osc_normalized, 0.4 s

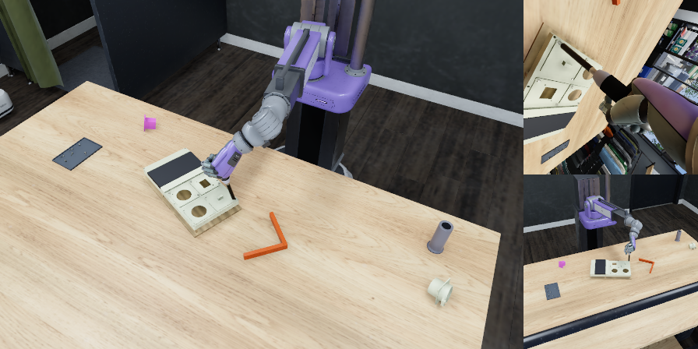R 745 -21 188, 5 -91 -40, 85 25 -47, 0, tips 36 65 101, 19 31 74, 6 29 74, -8 27 70, -18 29 65. Base. Camera 1429 524 1021, -63 -33 -71, -47 88 1

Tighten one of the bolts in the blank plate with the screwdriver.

[0.001, -0.003, -0.018, 0.000, 0.000, 0.000, 1.00, 0.000, 0.000, 0.000, 0.000, 0.000, 0.000, 0.000, 0.000, 0.000, 0.000, 0.000, 0.000, 0.000, -0.006, 0.000, 0.000, 0.000, 0.000]
